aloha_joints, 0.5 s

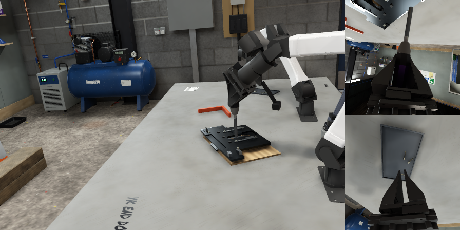R joints -56 39 67 73 93 -48, 255 -667 54, -3 -4 -100, 14 99 -4, 10. L joints 28 -23 118 34 90 -1, 352 148 203, 70 -37 -62, 47 88 1, 30. Camera 276 1222 540, 25 -91 -32, -97 -23 -10
[0.481, -0.407, 2.055, 0.591, 1.568, -0.011, 0.40, -0.982, 0.687, 1.171, 1.268, 1.621, -0.842, 0.13]

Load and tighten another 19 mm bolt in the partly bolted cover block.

[0.481, -0.407, 2.054, 0.591, 1.568, -0.011, 0.26, -0.948, 0.671, 1.272, 1.204, 1.583, -1.562, 0.14]
